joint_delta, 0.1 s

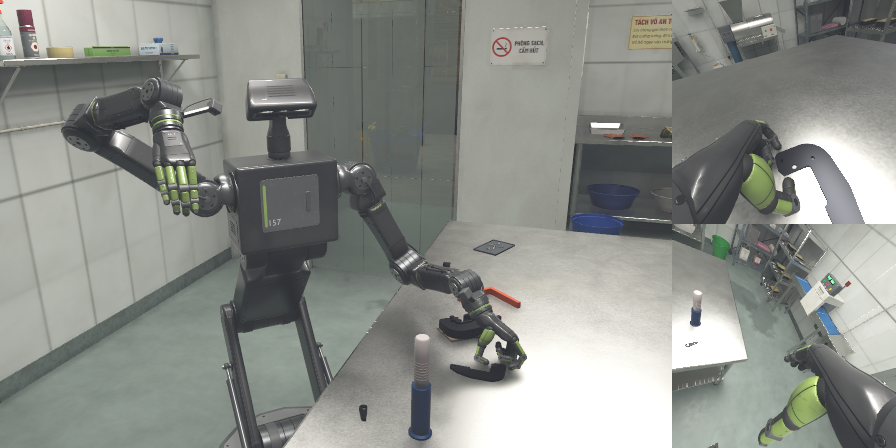R joints 4 126 29 111 -64 72 -144, 386 -304 472, 0 0 -100, 100 0 0, 96, tips 15 -12 123, 21 106 124, 4 106 125, -13 107 122, -28 104 102. L joints 7 26 2 97 14 -62 56, 527 370 -3, 30 -30 -90, -71 -70 0, 28, tips 16 -17 107, 17 -76 108, 7 -44 74, -10 -40 66, -21 -39 60. Torso joints 394. Base. Camera 1484 -442 749, -88 36 -30, 39 92 -2

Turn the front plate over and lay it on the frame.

L499500500498500503499495t501495500i500505500m500501500r500500500l500501499 B500500500
